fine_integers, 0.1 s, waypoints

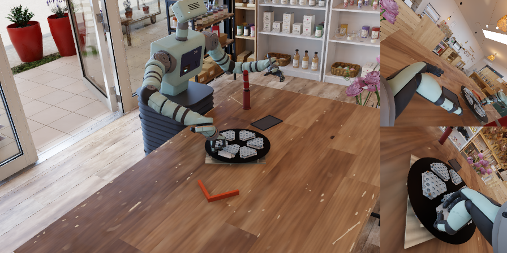R 534 -371 39, -1 -4 -100, 21 98 -4, 8, tips 15 25 90, 15 54 91, 5 36 62. L 476 295 155, 0 -100 -3, -100 0 10, 81, tips 13 10 103, 18 -88 105, 4 -90 106. Base. Camera 1387 -1623 1007, -55 68 -48, 80 60 -7
53418,-37074,3892,-3330,-31172,592,778,1476,2493,9026,1460,5419,9134,538,3644,6243,47607,29512,15474,12760,-11563,11263,8060,1299,1020,10319,1799,-8813,10459,371,-8974,10555,0,0,0

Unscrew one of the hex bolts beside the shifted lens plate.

53388,-37200,3914,-10155,-29538,587,809,1484,2500,9026,1428,5389,9127,536,3609,6239,47572,29504,15500,12769,-11559,11285,7982,1315,958,10318,1797,-8899,10427,377,-8992,10552,89,49,1
